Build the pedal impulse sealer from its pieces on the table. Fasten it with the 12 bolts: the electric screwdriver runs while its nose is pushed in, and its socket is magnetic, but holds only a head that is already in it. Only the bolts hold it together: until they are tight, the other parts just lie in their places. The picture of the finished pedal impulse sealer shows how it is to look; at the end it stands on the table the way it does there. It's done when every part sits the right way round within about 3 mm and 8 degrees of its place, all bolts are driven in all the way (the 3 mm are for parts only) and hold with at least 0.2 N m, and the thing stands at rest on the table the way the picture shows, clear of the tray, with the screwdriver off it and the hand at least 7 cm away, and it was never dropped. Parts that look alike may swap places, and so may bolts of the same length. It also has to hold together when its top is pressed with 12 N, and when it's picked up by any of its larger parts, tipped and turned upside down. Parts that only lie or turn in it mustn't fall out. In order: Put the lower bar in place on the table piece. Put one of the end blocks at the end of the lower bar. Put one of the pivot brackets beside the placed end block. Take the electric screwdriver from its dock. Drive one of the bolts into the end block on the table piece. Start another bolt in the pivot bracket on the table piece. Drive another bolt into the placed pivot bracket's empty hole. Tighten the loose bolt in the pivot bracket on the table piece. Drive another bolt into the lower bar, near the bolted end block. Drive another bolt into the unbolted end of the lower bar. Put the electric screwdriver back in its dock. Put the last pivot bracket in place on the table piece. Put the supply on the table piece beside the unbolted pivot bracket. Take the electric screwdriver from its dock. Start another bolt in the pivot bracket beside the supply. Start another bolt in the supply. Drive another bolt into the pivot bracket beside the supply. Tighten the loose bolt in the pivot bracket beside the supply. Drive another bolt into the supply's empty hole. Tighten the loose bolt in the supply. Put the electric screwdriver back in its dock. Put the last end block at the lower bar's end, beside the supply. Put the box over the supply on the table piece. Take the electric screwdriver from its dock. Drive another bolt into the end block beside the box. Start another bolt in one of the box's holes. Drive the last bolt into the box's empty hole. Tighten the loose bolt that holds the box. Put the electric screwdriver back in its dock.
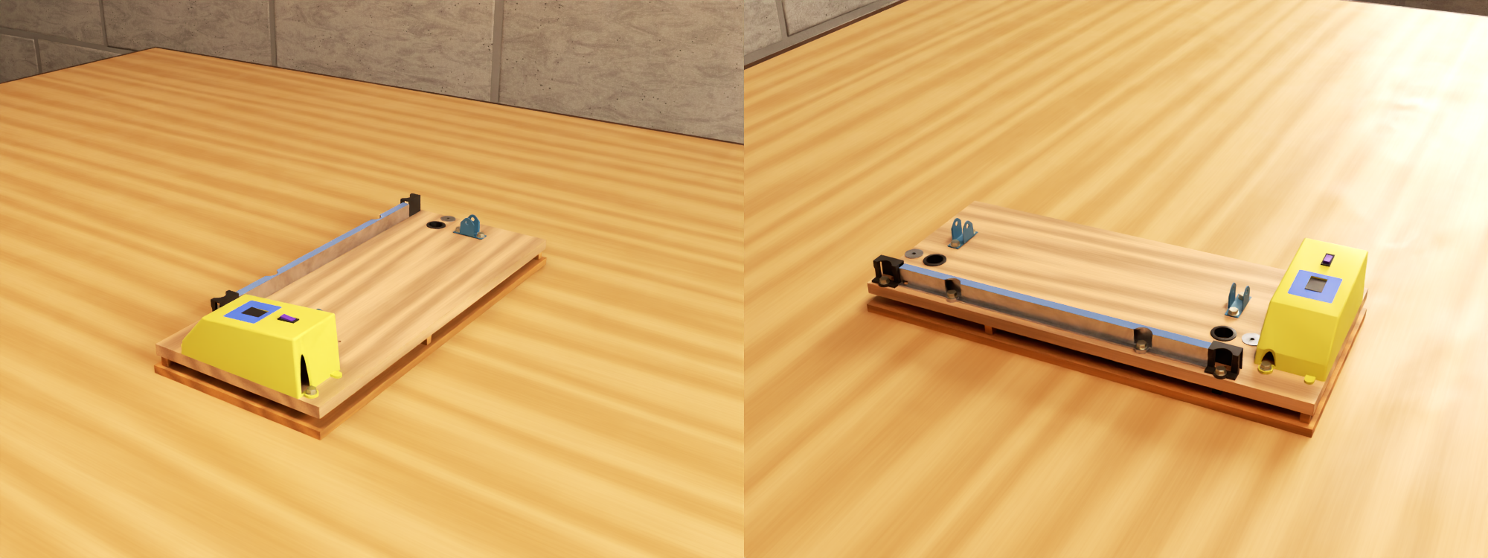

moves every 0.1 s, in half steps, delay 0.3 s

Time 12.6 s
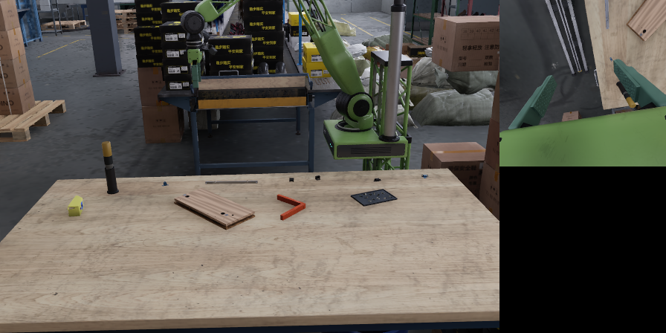C521 R443607777501600502499502400104e545494804

R500456500e483420496
R500468500e482430495
R498482499e482446495
Re485464497
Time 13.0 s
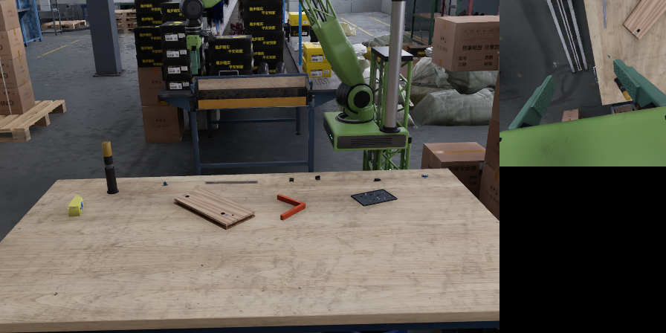C521 R443596777501600502499502400104e546483804

R500500500
hold
hold
hold
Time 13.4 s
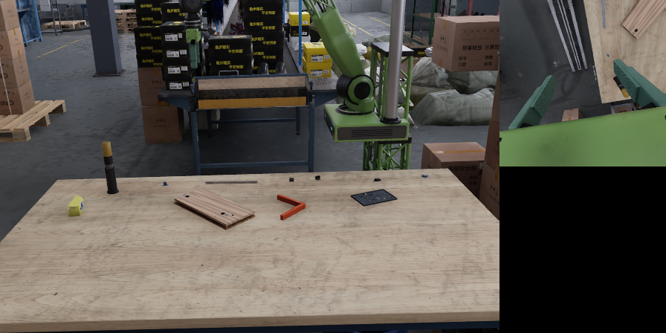C521 R442592777501600502499502400104e543476804

hold
hold
hold
R499504502
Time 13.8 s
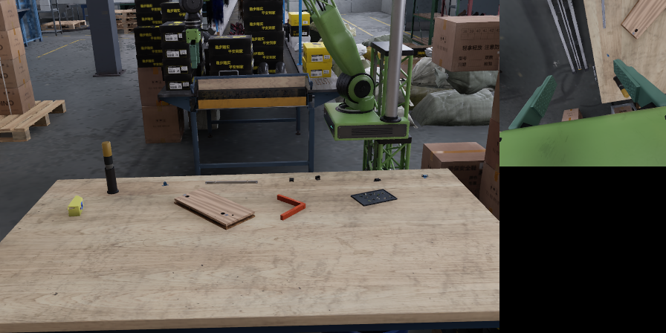C521 R443593777501600502499502400104e543477804

R492518504500496500500
R486536510500492500500
R477556516500488500500
R471572521500480500460
R464584524500472500460
R463588526500468500460
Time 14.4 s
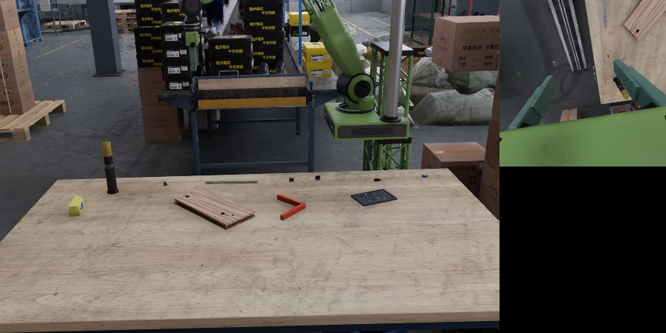C521 R441598778501600502503502400104e538479804

R461588525500466500460
R461586525500464500460
R464586524499464502460
R467586524499466502500
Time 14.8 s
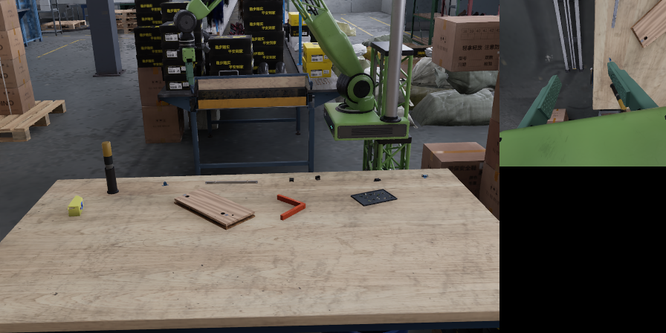C521 R433617784501600502525502403069e524488804

R465586527502466501500
R462588527502466501500
R463586526500464500500
R461584525499464502500
